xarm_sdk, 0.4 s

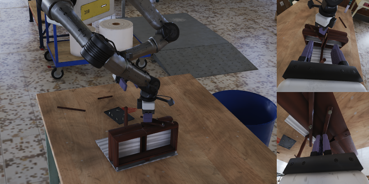R 459 -110 183, 0 0 -100, 58 -82 0, 6. L 312 -29 273, 83 -43 -36, -46 -89 0, 54. Base. Camera 1321 -1507 1174, -49 74 -46, 83 56 2
right.set_servo_cartesian([458.9, -109.7, 183.5, -179.8, 0.0, 35.2])
right.set_gripper_position(54)
left.set_servo_cartesian([311.8, -29.4, 272.7, -179.3, -68.9, -28.1])
left.set_gripper_position(489)
base.move(0.0, 0.0, 0.0)

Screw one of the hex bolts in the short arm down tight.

right.set_servo_cartesian([459.1, -109.9, 182.9, -179.8, 0.0, -19.8])
right.set_gripper_position(0)
